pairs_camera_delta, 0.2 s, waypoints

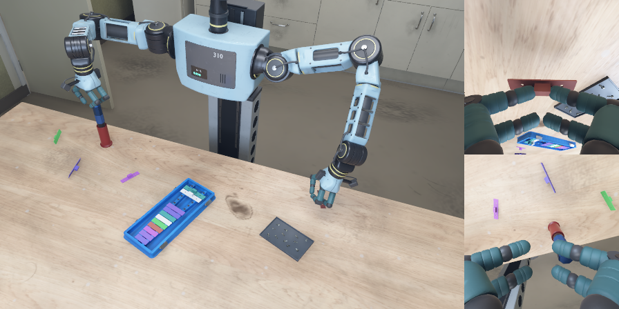R -492 -175 1303, -3 75 66, -81 -41 43, 23, tips 19 -20 109, 19 19 109, -19 20 109, -19 -19 109. L 275 149 1230, -36 69 63, -1 67 -74, 13, tips 19 15 108, 19 -14 108, -19 -10 105, -19 10 105. Base. Camera 987, 3 -74 -67

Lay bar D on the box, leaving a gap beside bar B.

R: position x=+0 y=+0 z=+0 grip=+1 thumb thumb_x=+0 thumb_y=+0 thumb_z=+0 index index_x=+0 index_y=+0 index_z=+0 middle middle_x=+0 middle_y=-1 middle_z=-1 ring ring_x=+0 ring_y=+0 ring_z=+0 | L: position x=-67 y=-5 z=+2 rotation rx=-0.7 ry=+14.4 rz=+13.1 grip=-13 thumb thumb_x=+0 thumb_y=-3 thumb_z=-2 index index_x=+0 index_y=+5 index_z=-3 middle middle_x=+0 middle_y=+0 middle_z=+0 ring ring_x=+0 ring_y=+0 ring_z=+0 | base forward=+0 left=+0 turn_left=+0.0
